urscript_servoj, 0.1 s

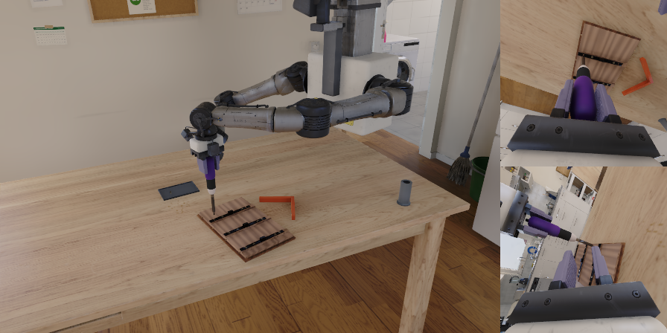R joints 54 53 -73 109 20 -12 95, 580 -154 165, 69 69 -22, 36 -59 -72, 28. L joints 92 2 -90 52 92 -91 -39, 648 -11 225, 0 0 -100, -100 -2 0, 34. Torso joints 443. Base. Camera 1193 999 763, -52 -74 -43, -81 59 -4
servoj([0.9492, 0.9318, -1.2771, 1.9065, 0.3478, -0.2036, 1.6648]) # right
rq_move(179) # right
servoj([1.5998, 0.0434, -1.5732, 0.9156, 1.5993, -1.5846, -0.6743]) # left
rq_move(163) # left
set_torso([0.443])
set_base([0.000, 0.000, 0.0000])

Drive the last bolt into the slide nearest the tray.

servoj([1.0042, 0.9409, -1.3099, 1.8995, 0.4647, -0.2754, 1.7238]) # right
servoj([1.6012, 0.0430, -1.5720, 0.9140, 1.6002, -1.5855, -0.6750]) # left
rq_move(251) # left
